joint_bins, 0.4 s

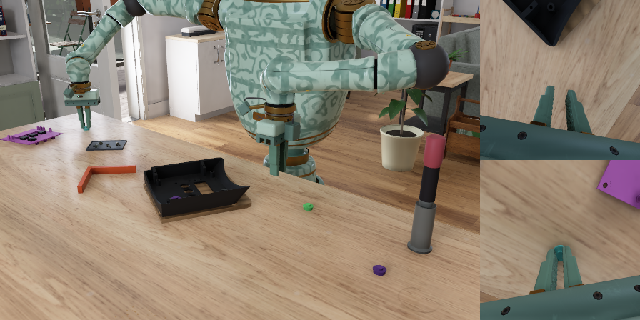R joints -46 103 7 76 -78 53 -75, 351 -632 780, 0 1 -100, 69 -72 -1, 10. L joints 80 59 -86 124 -138 102 -53, 402 247 863, 0 0 -100, -100 -7 0, 19. Torso joints 287. Base. Camera 1225 846 1284, -70 -61 -37, -65 76 0

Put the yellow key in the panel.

127 128 128 128 128 128 128 0 105 166 120 144 121 94 113 43 128 128 128 128
